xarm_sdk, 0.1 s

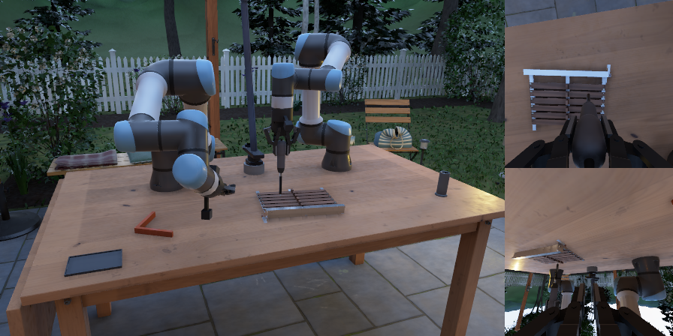R 604 -319 175, -73 43 -52, -51 -86 0, 11. L 434 -47 239, 4 0 -100, -15 -99 0, 34. Camera 1639 -570 612, -90 31 -32, 32 95 1
right.set_servo_cartesian([603.7, -319.5, 175.3, -179.5, 58.4, -30.0])
right.set_gripper_position(110)
left.set_servo_cartesian([433.9, -47.1, 238.7, -179.9, -2.5, -8.4])
left.set_gripper_position(340)

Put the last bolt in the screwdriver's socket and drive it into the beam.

right.set_servo_cartesian([604.0, -319.9, 177.7, -179.7, 58.9, -30.1])
right.set_gripper_position(104)
left.set_servo_cartesian([416.6, 5.4, 237.5, -179.5, -2.2, -10.9])
left.set_gripper_position(243)
